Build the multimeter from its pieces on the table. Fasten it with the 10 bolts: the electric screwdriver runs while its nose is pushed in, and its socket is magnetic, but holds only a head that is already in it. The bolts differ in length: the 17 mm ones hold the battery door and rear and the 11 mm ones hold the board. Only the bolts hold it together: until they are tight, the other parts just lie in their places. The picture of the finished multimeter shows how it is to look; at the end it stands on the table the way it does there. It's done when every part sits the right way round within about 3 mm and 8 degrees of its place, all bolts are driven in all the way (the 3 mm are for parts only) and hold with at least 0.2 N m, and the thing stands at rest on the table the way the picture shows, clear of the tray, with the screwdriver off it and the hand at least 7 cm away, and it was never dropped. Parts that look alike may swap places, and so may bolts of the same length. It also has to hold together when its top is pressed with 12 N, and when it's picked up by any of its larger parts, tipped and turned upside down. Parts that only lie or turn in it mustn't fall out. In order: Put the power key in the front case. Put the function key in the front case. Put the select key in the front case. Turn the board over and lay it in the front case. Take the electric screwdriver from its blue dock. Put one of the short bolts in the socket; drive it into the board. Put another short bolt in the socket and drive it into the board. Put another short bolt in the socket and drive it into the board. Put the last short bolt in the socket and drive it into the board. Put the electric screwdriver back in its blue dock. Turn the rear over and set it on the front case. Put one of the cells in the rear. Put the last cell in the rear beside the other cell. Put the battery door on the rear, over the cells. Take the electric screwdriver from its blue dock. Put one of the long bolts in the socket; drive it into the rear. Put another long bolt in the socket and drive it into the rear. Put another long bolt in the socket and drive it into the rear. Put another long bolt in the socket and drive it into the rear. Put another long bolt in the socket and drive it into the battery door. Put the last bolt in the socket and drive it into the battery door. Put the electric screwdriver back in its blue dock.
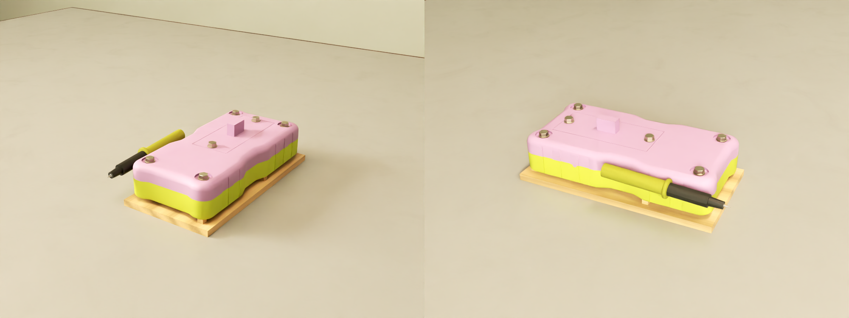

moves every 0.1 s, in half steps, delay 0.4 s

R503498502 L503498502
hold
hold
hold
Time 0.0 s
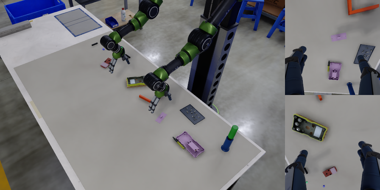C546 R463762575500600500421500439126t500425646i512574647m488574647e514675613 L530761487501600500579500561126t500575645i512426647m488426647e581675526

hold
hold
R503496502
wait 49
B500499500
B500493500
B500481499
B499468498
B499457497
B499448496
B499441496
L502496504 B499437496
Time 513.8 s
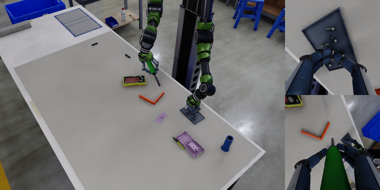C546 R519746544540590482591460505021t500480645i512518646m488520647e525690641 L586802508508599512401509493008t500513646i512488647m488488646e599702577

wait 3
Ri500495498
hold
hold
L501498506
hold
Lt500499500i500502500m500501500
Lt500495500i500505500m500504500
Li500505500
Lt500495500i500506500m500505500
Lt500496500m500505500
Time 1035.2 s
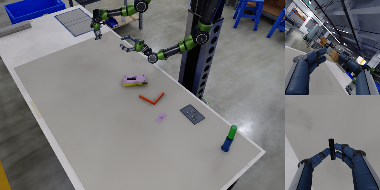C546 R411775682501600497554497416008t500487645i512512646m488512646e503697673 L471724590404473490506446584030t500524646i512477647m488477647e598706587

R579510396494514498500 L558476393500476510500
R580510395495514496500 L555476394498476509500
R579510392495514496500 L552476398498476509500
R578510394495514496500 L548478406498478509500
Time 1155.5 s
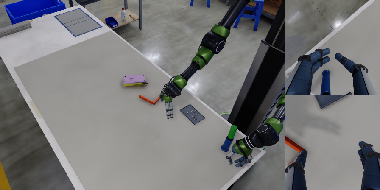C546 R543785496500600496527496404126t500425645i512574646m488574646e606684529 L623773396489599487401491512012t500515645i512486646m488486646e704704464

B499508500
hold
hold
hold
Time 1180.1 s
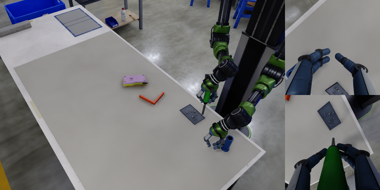C546 R584742485500600500599500512021t500480645i512519646m488519646e613700572 L589773432490599486401491511012t500515645i512486646m488486646e669704502

B508423501
B508424501
B508426500
B508428501
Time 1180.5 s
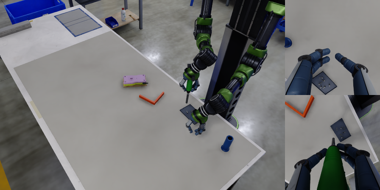C546 R565742505501600500599499512021t500480645i512519646m488519646e591700595 L570773452490599486401491511012t500515645i512486646m488486646e647704525

B507430501
B507433501
B507436500
B506441500
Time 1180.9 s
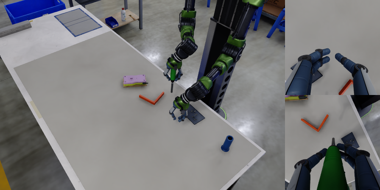C546 R543742528501600500599499512021t500480645i512519646m488519646e570700617 L549773475490599486401491511012t500515645i512486646m488486646e626704547

B505445500
B505450500
B505456501
B504462501
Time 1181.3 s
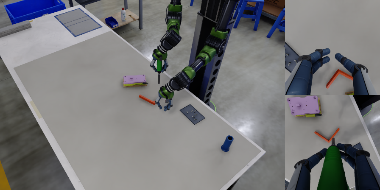C546 R525742548501600500599499512021t500480645i512519646m488519646e551700636 L530773495490599486401491511012t500515645i512486646m488486646e608704567

B503468500
B503474500
B502481500
B501487500
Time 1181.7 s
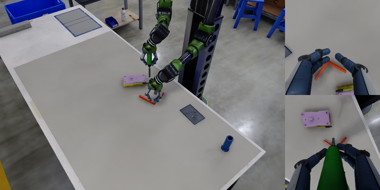C546 R511742562501600499599499513021t500480645i512519646m488519646e538700650 L517773510490599486401491511012t500515645i512486646m488486646e595704580

B501494500
hold
hold
hold
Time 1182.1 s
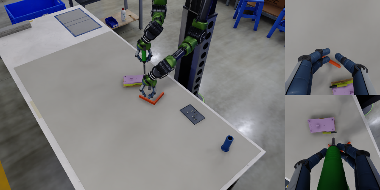C546 R504742570501600500599499512021t500480645i512519646m488519646e532700656 L510773517490599486401491511012t500515645i512486646m488486646e589704587

hold
hold
hold
hold
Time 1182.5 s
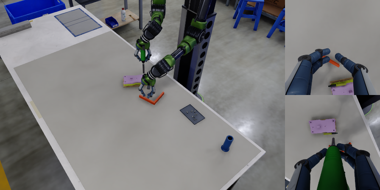C546 R504742570501600500599500513021t500480645i512519646m488519646e532700656 L509773517490599486401491511012t500515645i512486646m488486646e589704587

hold
hold
hold
hold
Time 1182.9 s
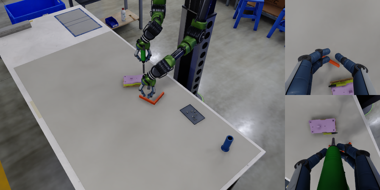C546 R504742570501600500599499513021t500480645i512519646m488519646e532700657 L509773517490599486401491511012t500515645i512486646m488486646e589704587

hold
hold
hold
L506500502500498500500t500499500i500501500
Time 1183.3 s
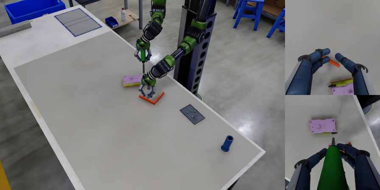C546 R504742570501600500599500513021t500480645i512519646m488519646e532700656 L509773517490599486401491511012t500515645i512486646m488486646e589704587

L520502500500494500500t500494498i500504499m500504499
L541508499503484500500t500488495i500509497m500508497
L570518499506474499500t500485494i500512496m500511496
L594526500507464498500t500491496i500508497m500508497
L608530498508460496500t500509504i500495502m500495503
L616530497508456496500i500493503
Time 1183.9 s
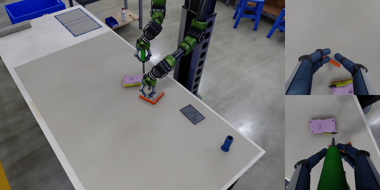C546 R504742570501600500599499513021t500480645i512519646m488519646e532700656 L512774517490599486401491507003t500509643i512489645m488490645e590705588

L620532493508456496500
L622534494508456496500
L620534493508456496500
L621534495508454496500
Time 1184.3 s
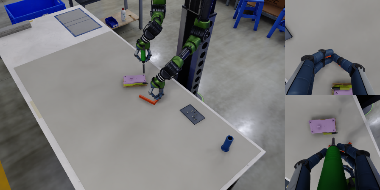C546 R504742570501600500599499513021t500480645i512519646m488519646e532700656 L529779516494599490402493484002t500510644i512491645m488491646e597706594

L621536498508454496500
L617538500508456496500
Ri500490496 L608538495507460498500
L592536493507468498500
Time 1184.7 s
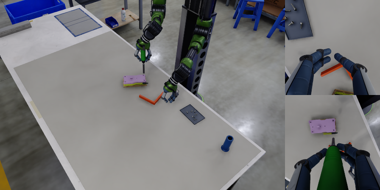C546 R504742570501600500599499513021t500480645i512519646m488519646e532700656 L551785514498600494409496458008t500513645i512488647m488489647e602707601

L563530494504478498500
Ri500490497 L535522497502488497500
L514512501500494497500
hold
